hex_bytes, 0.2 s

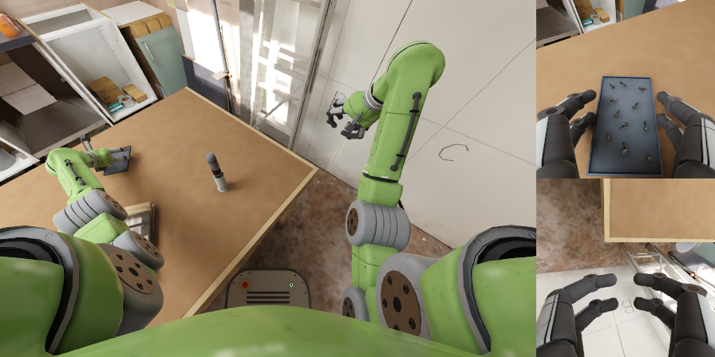R 229 409 452, -14 90 40, -79 -35 50, 20, tips 18 -18 131, 18 18 131, -18 18 131, -18 -18 131. L -682 644 519, -20 71 68, 96 0 28, 84, tips 18 51 147, 18 -49 147, -18 -53 146, -18 56 147. Base. Head 0 58. Camera 1430, 0 85 53, 100 0 0

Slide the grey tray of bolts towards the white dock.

800800800800800800D7C80080080080080080080080080080080080080080080080080080082080074D8048008EE7F38008F67FE8007137EC800800800800800
